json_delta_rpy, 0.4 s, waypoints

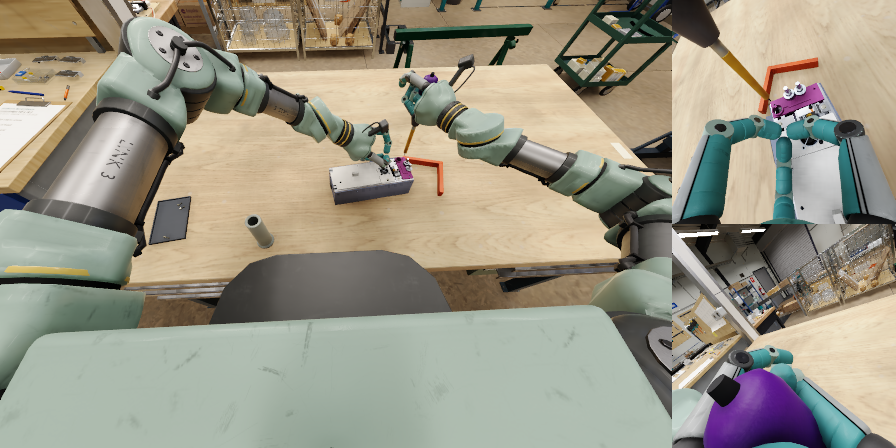R 658 -194 259, 86 51 -1, 23 -40 -89, 11, tips 0 3 136, -14 -8 57, 19 -12 85. L 570 -173 103, 11 -80 -59, -98 -19 7, 8, tips 0 12 133, 11 -6 132, -10 -6 132. Base. Camera 93 -6 570, 49 -2 -87, -5 -100 0

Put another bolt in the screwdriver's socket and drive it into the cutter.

{"right": {"position": {"x": -1.9, "y": 2.0, "z": -7.6}, "rotation": {"roll": -0.3, "pitch": 0.3, "yaw": 0.0}, "grip": 0.00, "thumb": {"thumb_x": 0.0, "thumb_y": 1.9, "thumb_z": -1.2}, "index": {"index_x": 27.0, "index_y": 20.0, "index_z": -36.0}, "middle": {"middle_x": -41.1, "middle_y": 14.2, "middle_z": -63.8}}, "left": {"position": {"x": -0.1, "y": 0.0, "z": 0.1}, "grip": 0.06, "thumb": {"thumb_x": 0.0, "thumb_y": 0.0, "thumb_z": -0.2}, "index": {"index_x": -0.4, "index_y": 0.0, "index_z": -0.1}, "middle": {"middle_x": -0.1, "middle_y": 0.0, "middle_z": 0.0}}, "base": {"forward": 0.1, "left": -0.1, "turn_left": 0.0}}
